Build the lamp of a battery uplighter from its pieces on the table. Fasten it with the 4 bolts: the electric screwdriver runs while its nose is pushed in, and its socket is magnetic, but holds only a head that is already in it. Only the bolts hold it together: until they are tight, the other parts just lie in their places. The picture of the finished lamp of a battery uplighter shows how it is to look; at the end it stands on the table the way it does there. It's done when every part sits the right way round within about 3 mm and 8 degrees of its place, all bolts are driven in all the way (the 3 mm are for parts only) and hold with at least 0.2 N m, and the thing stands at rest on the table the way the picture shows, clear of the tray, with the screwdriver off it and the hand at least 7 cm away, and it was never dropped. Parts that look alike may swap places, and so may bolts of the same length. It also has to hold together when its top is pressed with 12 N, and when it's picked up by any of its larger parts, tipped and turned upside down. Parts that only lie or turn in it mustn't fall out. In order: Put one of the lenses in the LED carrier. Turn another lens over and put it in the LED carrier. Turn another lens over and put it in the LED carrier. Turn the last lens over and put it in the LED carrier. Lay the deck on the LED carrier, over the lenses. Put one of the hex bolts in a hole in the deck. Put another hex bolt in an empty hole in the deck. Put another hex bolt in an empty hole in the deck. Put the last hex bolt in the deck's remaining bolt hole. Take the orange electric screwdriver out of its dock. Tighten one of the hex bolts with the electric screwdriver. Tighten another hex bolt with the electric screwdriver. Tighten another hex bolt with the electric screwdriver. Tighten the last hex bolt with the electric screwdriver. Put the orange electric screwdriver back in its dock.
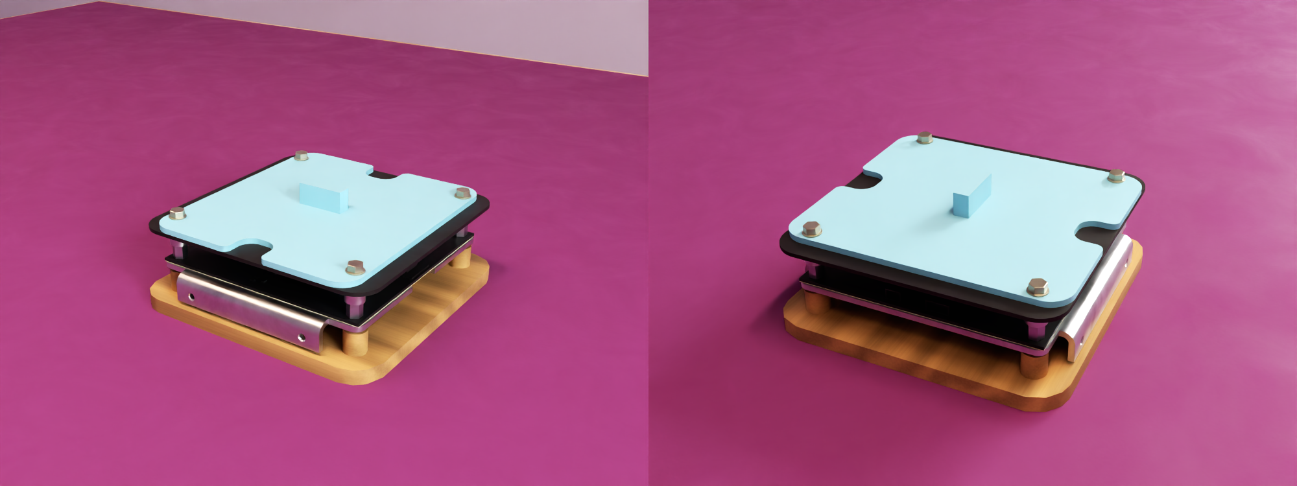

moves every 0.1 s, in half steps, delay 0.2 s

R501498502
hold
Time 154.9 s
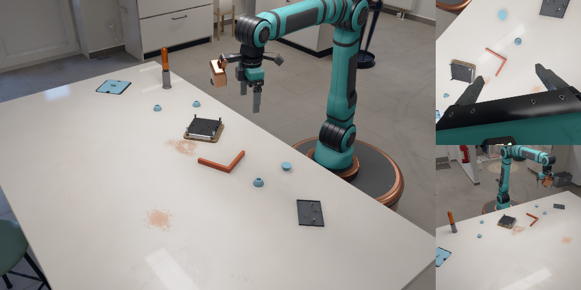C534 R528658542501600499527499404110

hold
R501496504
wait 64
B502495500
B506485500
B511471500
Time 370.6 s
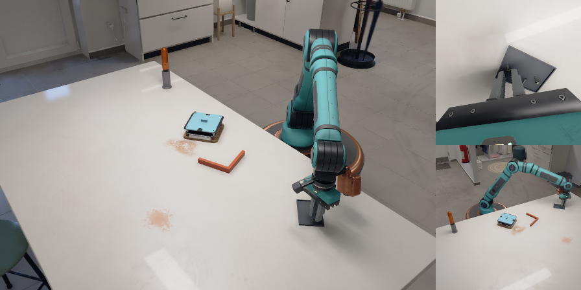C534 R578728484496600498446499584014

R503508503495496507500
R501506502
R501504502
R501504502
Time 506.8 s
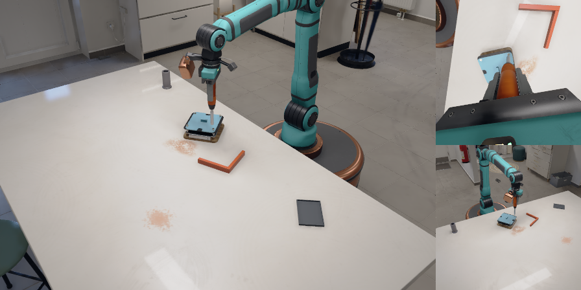C534 R497684598500600499477499403031

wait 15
R500496500502500499500
R499498498503500497500
R498502494506500495500
R498502494508500493500
R496502493508500493500
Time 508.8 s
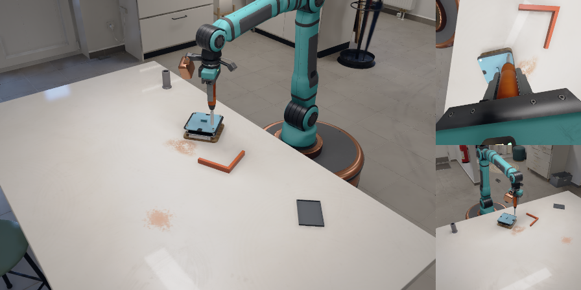C534 R497684597501600500477500403031

R496500493508500493500
R496502493506500495500
R498502494506500495500
R498502494506500495500
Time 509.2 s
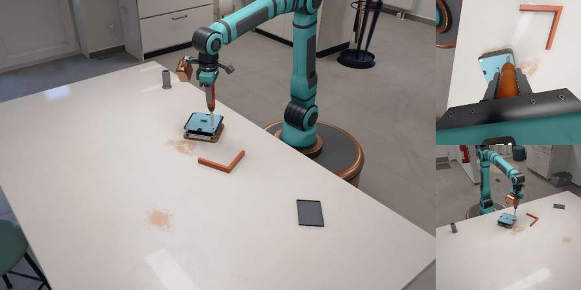C534 R496685596505600505478506403031

R498502494508500493500
R498504494506500495500
R499506496505500496500
R500506500
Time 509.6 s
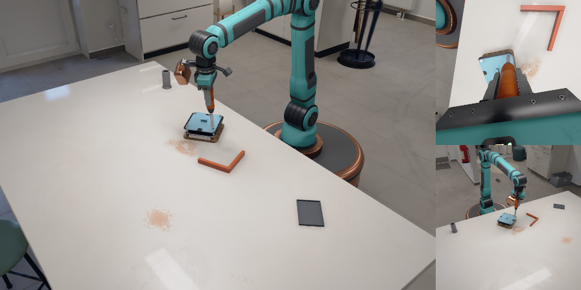C534 R495686594508599509478511403031

R501504502
R503502503
R503502503
R503502503
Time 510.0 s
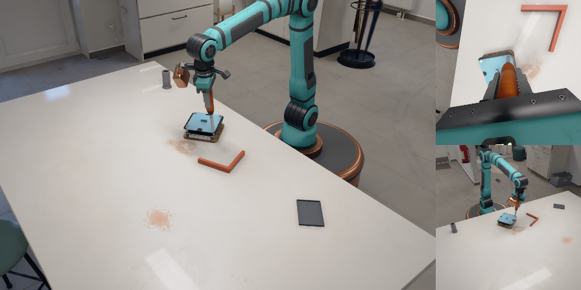C534 R495688594510599511478512403031

R501496502
hold
hold
hold
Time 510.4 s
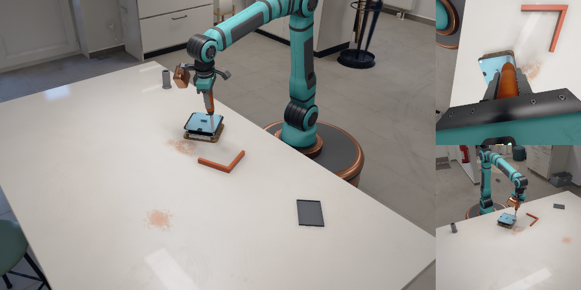C534 R495688594510599510478512403031

hold
hold
hold
R501504504
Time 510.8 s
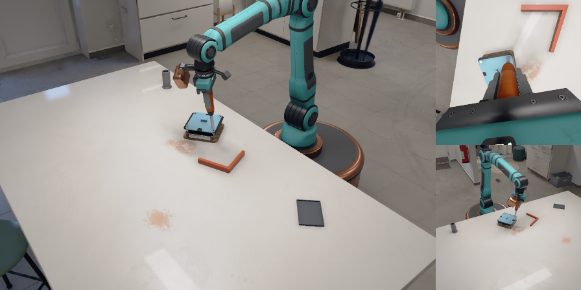C534 R495688594510599511478513403031

R502510506
hold
R504504505498500501500
R507502508495500504500
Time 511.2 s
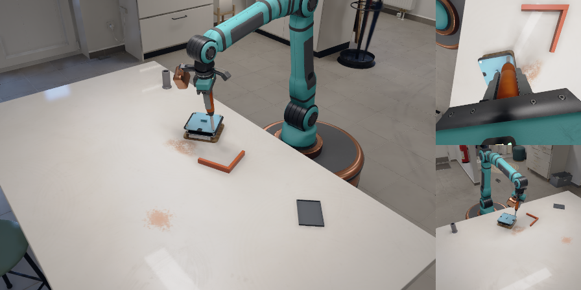C534 R496689594510599510478512403031

R510500512492500509500
R513498515488500510500
R514498517488500513500
R516502518488500510500
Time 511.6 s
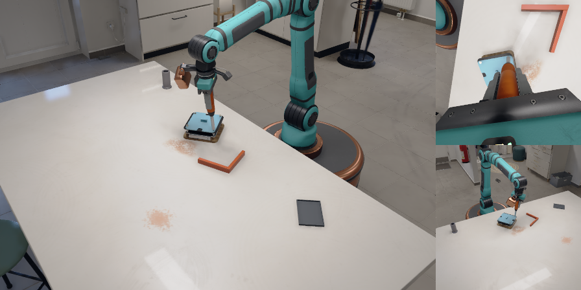C534 R497689595507600507478508403031

R514502517489500509500
R509500513492500507500
R505500509
R501502504
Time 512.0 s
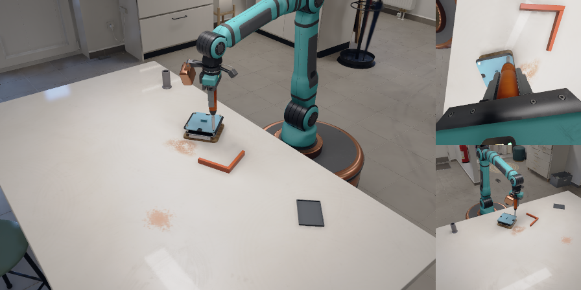C534 R499689598499600498477498403031

hold
R501502502
R503502500
hold
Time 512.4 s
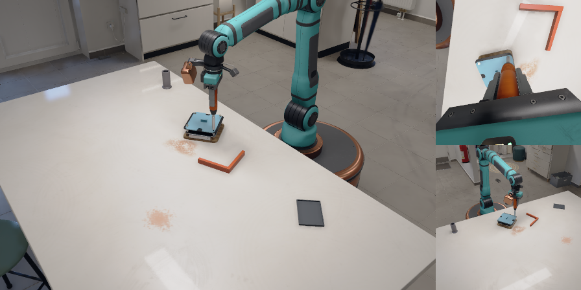C534 R499689598499600498477498403031

R504502502
R503504503
hold
R501506504
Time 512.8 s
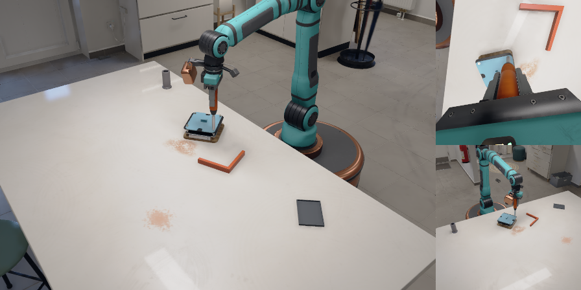C534 R499689598498600498477498403031

R503504503502500499500
R503504503
hold
hold
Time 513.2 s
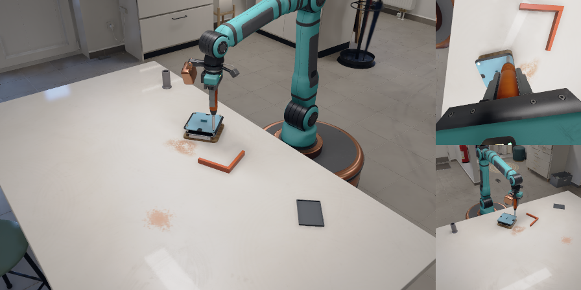C534 R499689598498600498477498403031

hold
hold
hold
hold
